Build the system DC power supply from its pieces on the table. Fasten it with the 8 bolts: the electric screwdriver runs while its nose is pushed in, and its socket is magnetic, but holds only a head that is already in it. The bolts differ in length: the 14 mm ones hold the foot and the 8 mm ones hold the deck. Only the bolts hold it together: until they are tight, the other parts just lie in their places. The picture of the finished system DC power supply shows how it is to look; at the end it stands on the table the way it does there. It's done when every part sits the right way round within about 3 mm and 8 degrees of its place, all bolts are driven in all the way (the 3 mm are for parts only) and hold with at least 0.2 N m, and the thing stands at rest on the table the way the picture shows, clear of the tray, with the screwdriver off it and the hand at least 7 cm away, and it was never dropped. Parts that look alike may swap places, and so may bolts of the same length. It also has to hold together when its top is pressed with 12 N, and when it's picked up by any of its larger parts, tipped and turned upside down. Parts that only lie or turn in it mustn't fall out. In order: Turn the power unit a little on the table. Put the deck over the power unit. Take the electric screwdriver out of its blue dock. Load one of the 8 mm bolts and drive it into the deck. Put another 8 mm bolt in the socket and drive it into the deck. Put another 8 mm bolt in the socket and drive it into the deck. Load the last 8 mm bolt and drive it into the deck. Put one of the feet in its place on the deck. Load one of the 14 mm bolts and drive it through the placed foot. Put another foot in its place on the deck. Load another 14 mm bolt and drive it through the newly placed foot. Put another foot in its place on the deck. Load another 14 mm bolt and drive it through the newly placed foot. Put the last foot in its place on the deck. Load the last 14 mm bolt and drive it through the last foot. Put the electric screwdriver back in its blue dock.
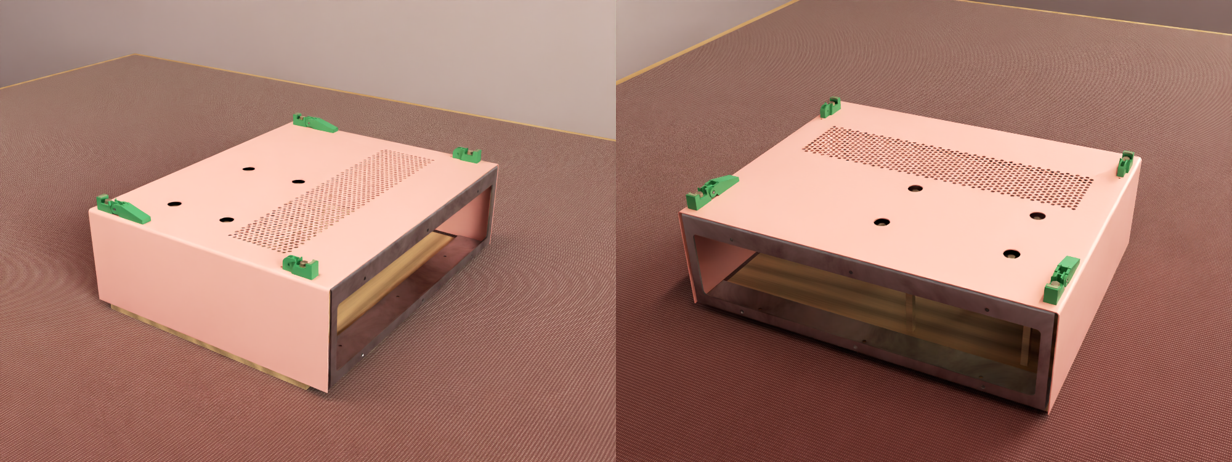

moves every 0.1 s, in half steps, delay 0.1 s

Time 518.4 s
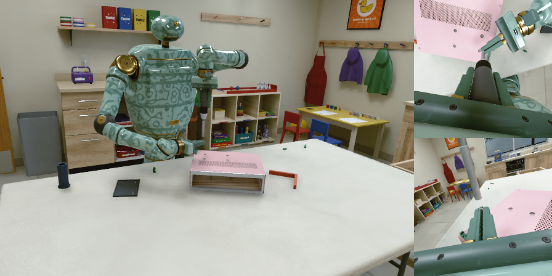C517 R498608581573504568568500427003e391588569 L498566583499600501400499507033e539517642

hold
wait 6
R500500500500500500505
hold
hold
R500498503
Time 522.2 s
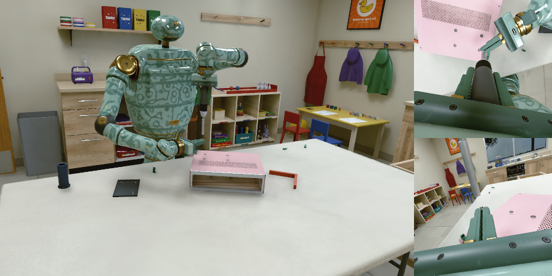C517 R498607581573499568568500427002e391589570 L498564583499600501400499507033e539515642

L500496500500500500500
hold
hold
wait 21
L500498503
L500504503
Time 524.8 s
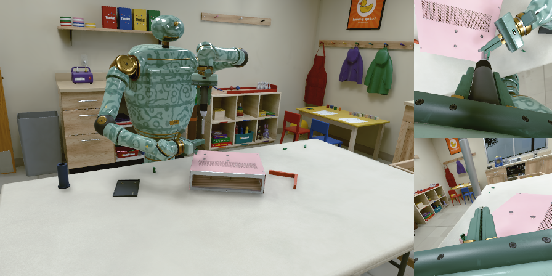C517 R498607581573499568568500427002e391589570 L498564582499600501400499507033e539515642

L500510503
L498516501
L498520501
L500518503
R500498500 L500512503
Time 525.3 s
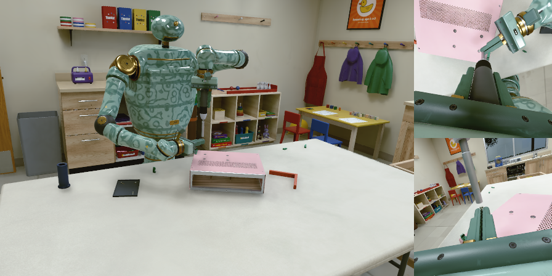C517 R498607581573499568568500427002e391589570 L498568583499600501400499507033e540518642

L500506503
L500502503
L500502503
hold
hold
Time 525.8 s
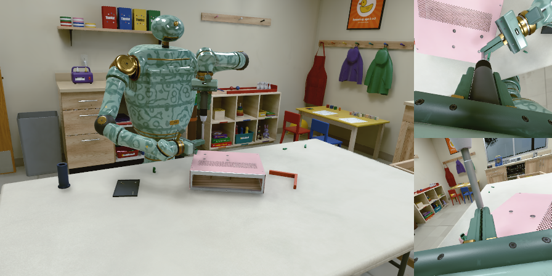C517 R498607581573500568568500427002e391589569 L498569583499600500400499507033e540519642

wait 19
L498500501
L500496500
L501494502
L501496502
L501502502
L501506502
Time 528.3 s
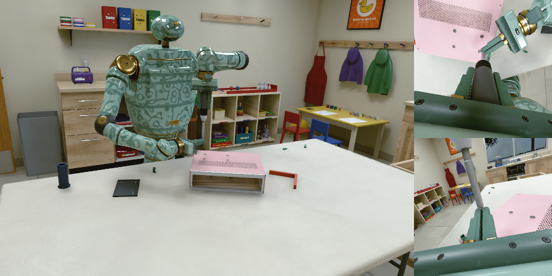C517 R498607581573499568568500427002e391589569 L498569583499600501400499507033e540519642

R498498501502500499500 L500510500e502516499
L500514500
L500512500
hold
hold
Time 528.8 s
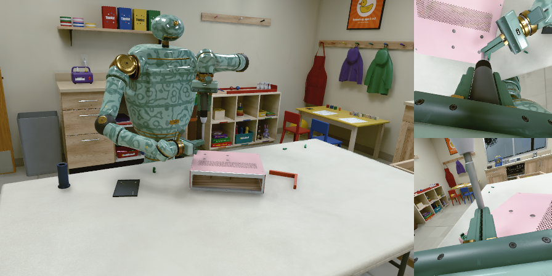C517 R498607581574499568568500426002e392589570 L498571583498600501400498507033e540521642

L500500500
L500498500
L501494502
L501496502
L501498502
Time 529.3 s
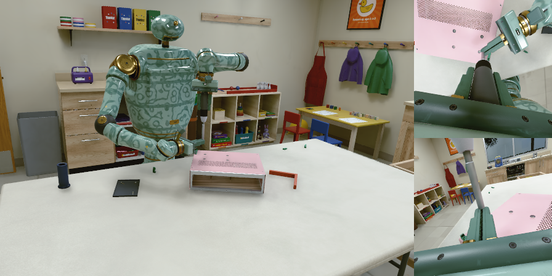C517 R498607581573499568568500427002e392589570 L498570583498600501400498507033e540520642

hold
hold
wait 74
R498498501500500500515
R498498501500500500512
hold
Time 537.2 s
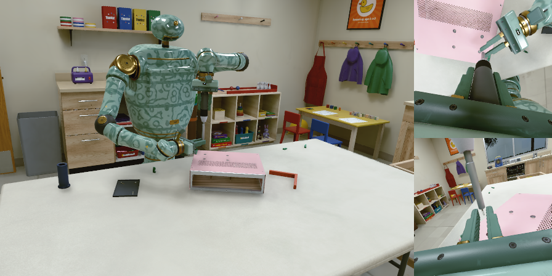C517 R498607581573499568568500427014e391589570 L499570583499600501400499507033e540521642

hold
hold
R497498500
R495498496
R486500491498500501500
R477500485495500504500
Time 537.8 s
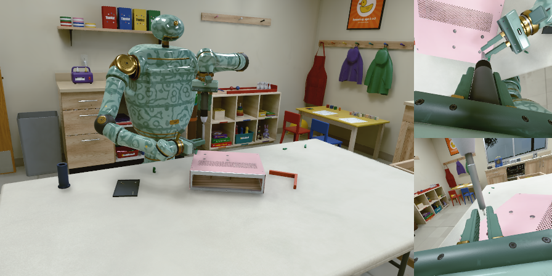C517 R497607580574499568568500426014e390588569 L499570583499600501400499507033e540521642

R464506484485500511500 L496498505
R452516488475500520505 L491500511
R441528494462500533500 L483510527
R433536497451498541500 L473522542
R426544494444498546500 L470534547
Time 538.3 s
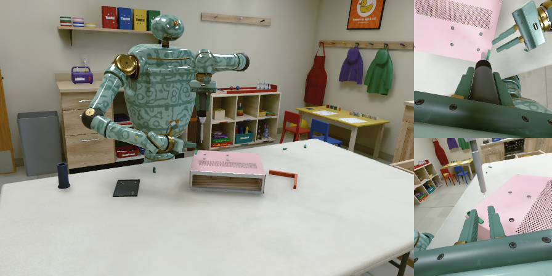C517 R484612577570534563568495427019e377577563 L495573588499600500400499507033e542521643

R421550490444498548510 L471540546
R419552487445496550500 L479534532
R421548486445496550506 L487522517
R421544483443496551500 L495510506
R420538479444496553504
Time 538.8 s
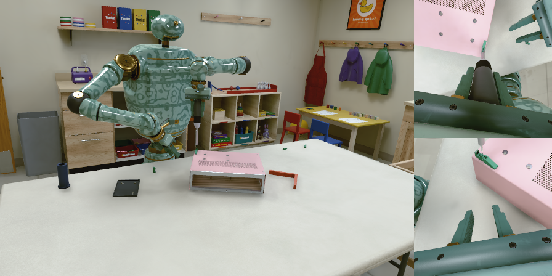C517 R463624574541585533574491433035e370561556 L491581594499600501400499507033e543525644

R419536477444494553500
R417534481446494554500
R426528490454496546500
R437520499464498536500
R444516504472498530500e533500488
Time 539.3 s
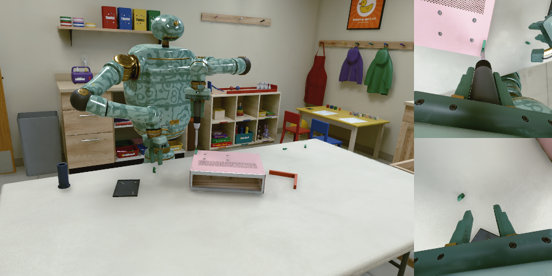C517 R444632571502600493579494439039e376559553 L491581594499600501400499507033e543525644

R445516510476496528500e557470473
R445518516476496528500e589442463
R441518518476498528500e615436468
R445516516480500524500e610452482
R457516512486500518500e584476493
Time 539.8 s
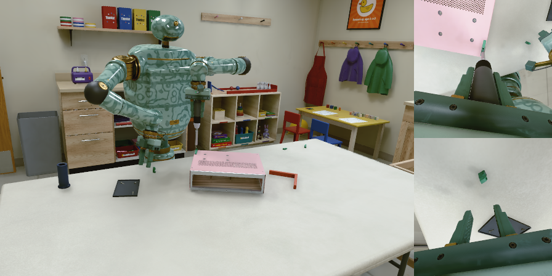C517 R430637575481594473581499441039e397548546 L491581594499600501400499507033e543525644

R476514508491500511500
R492510506e530502503
R498506504
hold
hold
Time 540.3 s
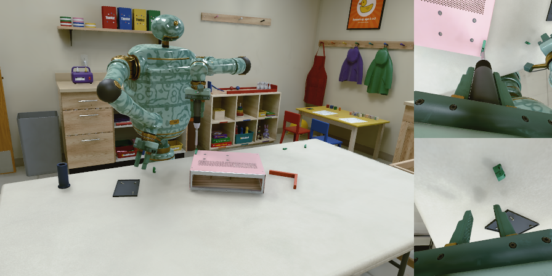C517 R427640576477592469581501441039e404548547 L491581594499600501400499507033e543525644

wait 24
L500498503
L499500506
L500504507
L503508508
L503510508
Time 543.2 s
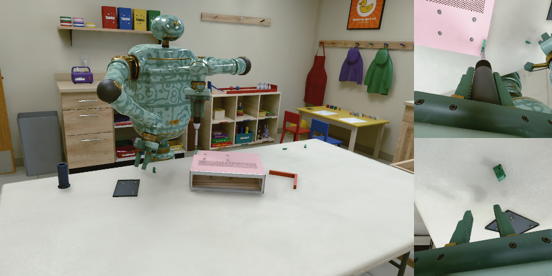C517 R427640576477592469581501441039e404548547 L491582595499600501400499507033e544526645

L501508504
L498506501
L498504501
L498502501
hold
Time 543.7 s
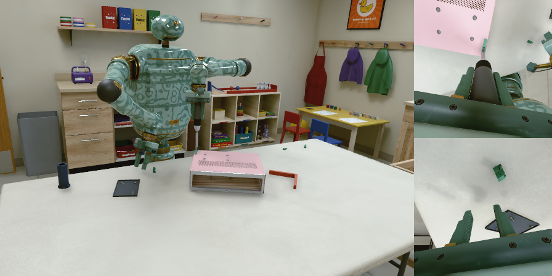C517 R427640576477592469581501441039e404548547 L491584596499600501400499507033e544527645

hold
L500502500
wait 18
L501498502
L501494502
L501494502
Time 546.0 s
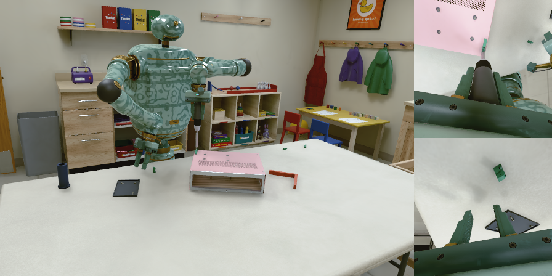C517 R427640576477592469581501441039e404548547 L491584596499600501400499507033e545527645

L500492503
L500496503
hold
hold
L500500500
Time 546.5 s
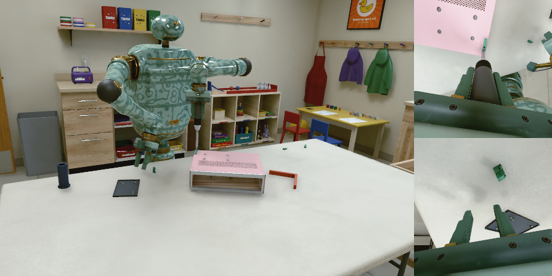C517 R427640576477592469581501441039e404548547 L491584596499600501400499507033e545527645

hold
L498500501
L498500501
hold
hold
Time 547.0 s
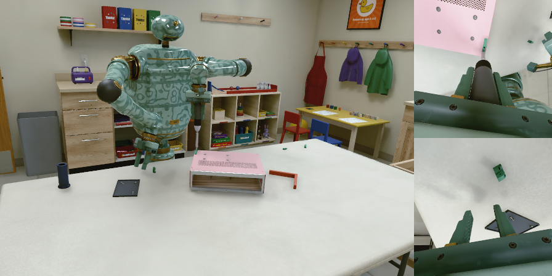C517 R427640576477592469581501441039e404548547 L491584596499600501400499507033e545527645

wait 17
L498500501
L498502501
L498502501
L498502501
L498504501
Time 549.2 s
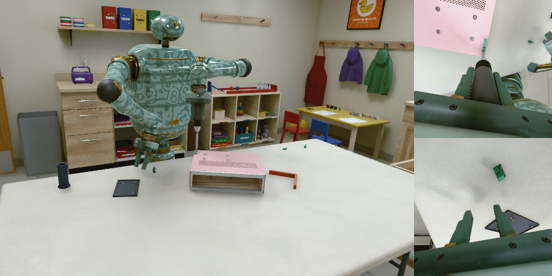C517 R427640576477592469581501441039e404548547 L491585596499600501400499507033e545528645

L500504500
hold
hold
hold
L498498501
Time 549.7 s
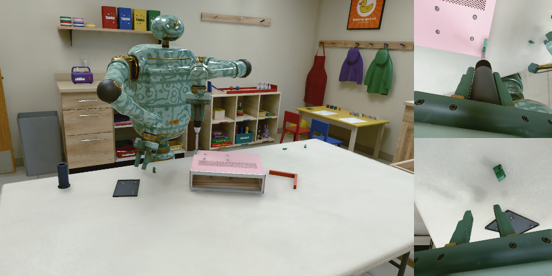C517 R427640576477592469581501441039e404548547 L491586596499600501400499507033e544528645

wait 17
L500500500
L500502500
L498504501
L498506501
hold
hold
hold
L500504500
L500506500
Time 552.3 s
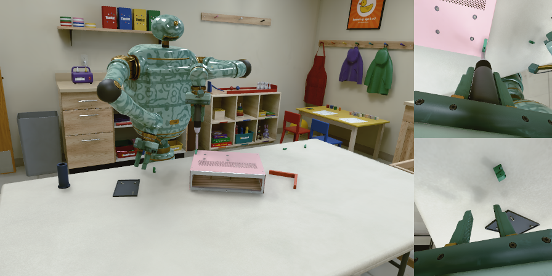C517 R427640576477592469581501441039e404548547 L491587596499600501400499507033e544528645

hold
hold
hold
hold
hold
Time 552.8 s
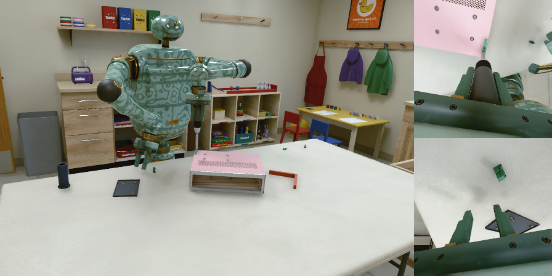C517 R427640576477592469581501441039e404548547 L491587596499600501400499507033e544529645

hold
L500506503
hold
hold
L500504500500500500500
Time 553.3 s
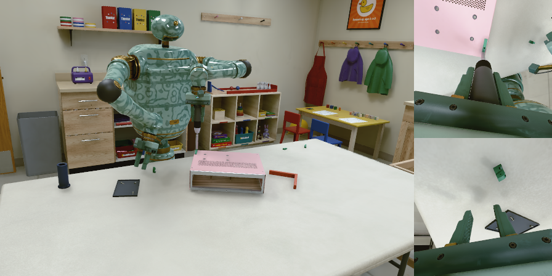C517 R427640576477592469581501441039e404548547 L491587596499600500400499507033e545529645

hold
hold
Le492444499
L500506500
hold
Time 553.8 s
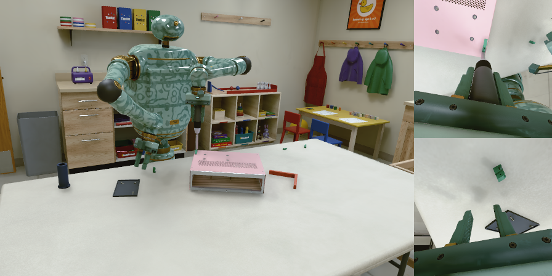C517 R427640576477592469581501441039e404548547 L491587596499600501400499507033e544522645

hold
L500506500
hold
hold
hold
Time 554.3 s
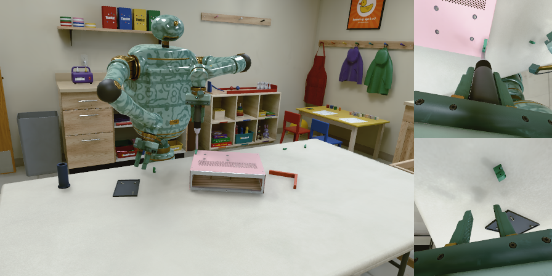C517 R427640576477592469581501441039e404548547 L491587596499600501400499507033e543521645

hold
hold
hold
hold
L500506500
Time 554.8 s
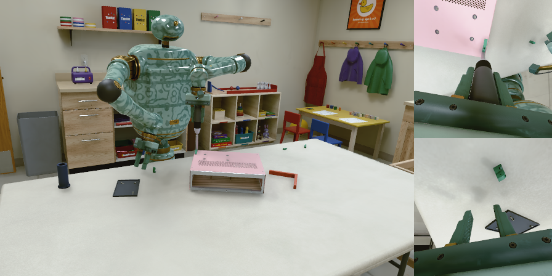C517 R427640576477592469581501441039e404548547 L491588596499600501400499507033e543522645

hold
hold
hold
hold
hold
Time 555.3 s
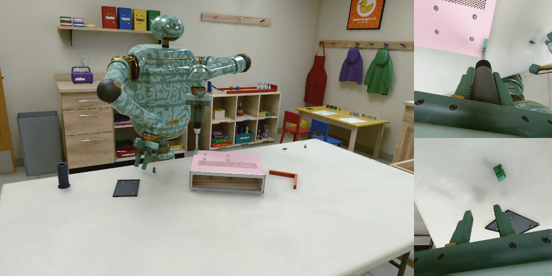C517 R427640576477592469581501441039e404548547 L491588596499600501400499507033e543522645

hold
L500506500
hold
hold
hold
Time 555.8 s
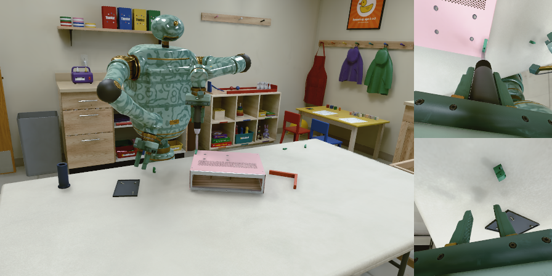C517 R427640576477592469581501441039e404548547 L491588596499600501400499507033e543522645

hold
hold
hold
L500506500
hold
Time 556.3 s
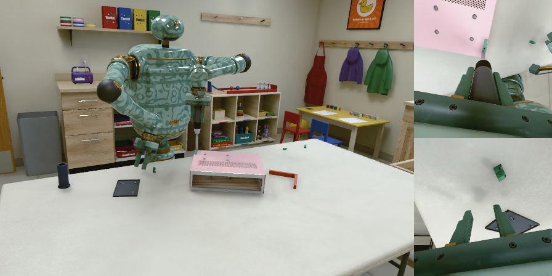C517 R427640576477592469581501441039e404548547 L491588596499600501400499507033e543522645

hold
hold
hold
hold
hold
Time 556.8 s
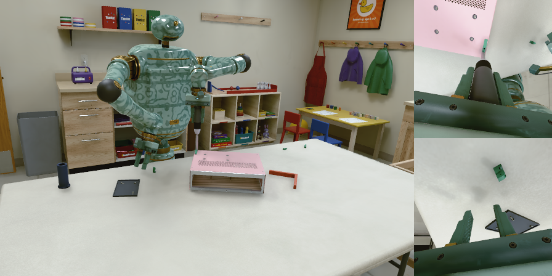C517 R427640576477592469581501441039e404548547 L491588596499600501400499506033e543522645

hold
hold
hold
hold
hold
hold
hold
hold
hold
hold
hold
hold
hold
hold
L500506500
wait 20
